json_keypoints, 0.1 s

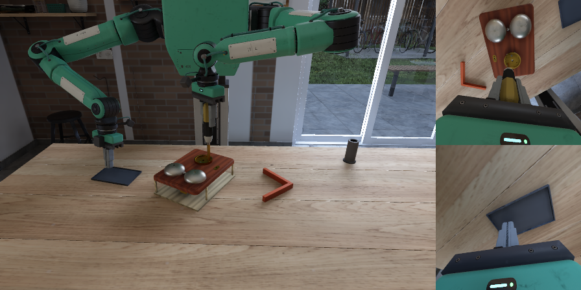R 414 -344 39, 14 -6 -99, 50 87 2, 2. L 437 25 218, 1 0 -100, -75 -66 -1, 28. Base. Camera 1284 92 537, -90 -4 -43, -4 100 -1
{"right": {"points": [396.6, -336.7, 157.5, 408.4, -353.7, 38.8, 419.1, -334.9, 39.2]}, "left": {"points": [436.7, 24.2, 337.8, 419.2, 8.6, 217.6, 455.5, 40.7, 218.0]}, "base": [0.0, 0.0, 0.000]}

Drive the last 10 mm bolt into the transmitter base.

{"right": {"points": [394.1, -340.0, 158.1, 412.4, -355.0, 40.0, 419.5, -336.3, 40.4]}, "left": {"points": [436.5, 24.3, 334.3, 429.8, 18.3, 214.2, 444.7, 31.6, 214.3]}, "base": [0.0, 0.2, 0.000]}
